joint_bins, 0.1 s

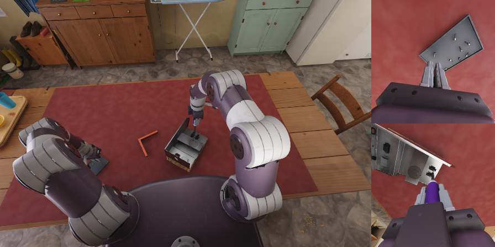R joints -8 31 49 64 -1 37 -80, 489 -128 955, 0 -1 -100, 100 -1 0, 31. L joints 39 54 47 59 9 17 -47, 391 443 811, 7 0 -100, -1 100 0, 8. Torso joints 823. Base. Camera 13 -7 1685, 53 -7 -84, -13 -99 0

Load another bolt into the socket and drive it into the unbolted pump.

128 130 128 126 128 128 128 56 128 131 128 126 128 127 129 25 128 128 128 128
